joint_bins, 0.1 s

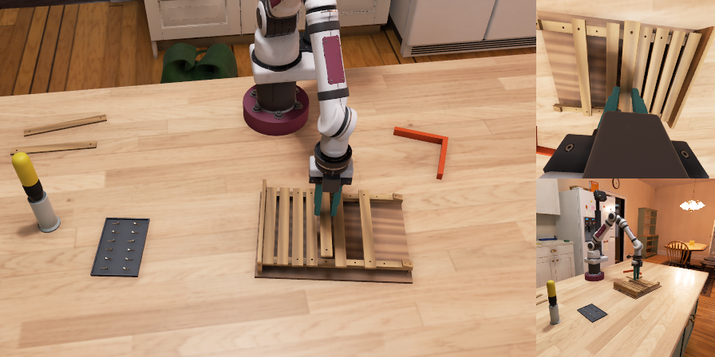R joints -7 35 105 -13 47 5, 397 46 78, 0 -1 -100, -17 -99 1, 22. Camera 1131 -171 995, -67 9 -74, 13 99 0

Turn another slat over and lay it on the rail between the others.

128 131 126 129 128 129 60
